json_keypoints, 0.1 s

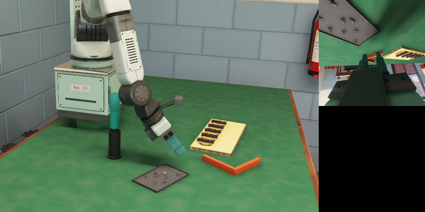R 391 -305 69, 54 29 -79, -49 87 -1, 26. Camera 577 -1385 552, -21 93 -31, 97 24 4
{"arm": {"points": [326.2, -340.1, 164.1, 402.0, -325.1, 69.4, 379.3, -284.6, 69.0]}}

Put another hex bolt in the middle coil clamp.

{"arm": {"points": [297.4, -364.5, 150.1, 387.8, -356.6, 69.0, 375.2, -318.3, 68.7]}}
